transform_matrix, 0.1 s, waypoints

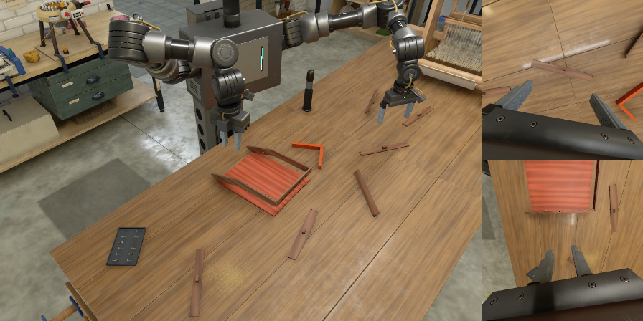R 449 -240 302, 0 0 -100, 86 50 0, 34. L 498 464 162, 0 0 -100, -25 -97 0, 110. Base. Camera 1226 -648 1008, -65 37 -66, 51 86 -3
right matrix: -0.502 0.865 -0.003 0.449 0.865 0.503 0.002 -0.240 0.003 -0.001 -1.000 0.302; gripper: 0.034
left matrix: 0.969 -0.246 -0.003 0.498 -0.246 -0.969 -0.003 0.464 -0.002 0.004 -1.000 0.162; gripper: 0.110
base: 0.000 0.000 0.000

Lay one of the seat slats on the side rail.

left matrix: 0.973 -0.232 -0.002 0.498 -0.232 -0.973 -0.003 0.464 -0.001 0.003 -1.000 0.159; gripper: 0.070
